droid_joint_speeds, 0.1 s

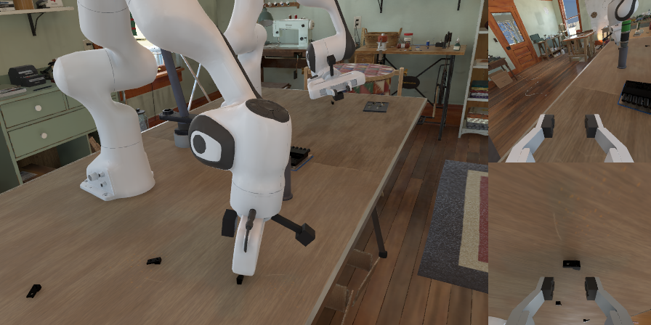R joints -29 30 8 121 -17 37 -28, 570 -560 814, -15 -5 -99, 35 -94 0, 36. L joints -2 10 -6 156 115 81 -181, 491 252 933, 57 -82 -8, -81 -54 -23, 36. Camera 875 -1063 1251, -47 79 -39, 87 49 -6

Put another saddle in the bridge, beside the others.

[0.04, 0.14, -0.06, -0.04, -0.07, -0.09, 0.07, 0.55, 0.00, 0.00, 0.00, 0.00, 0.00, 0.00, 0.00, 0.55]
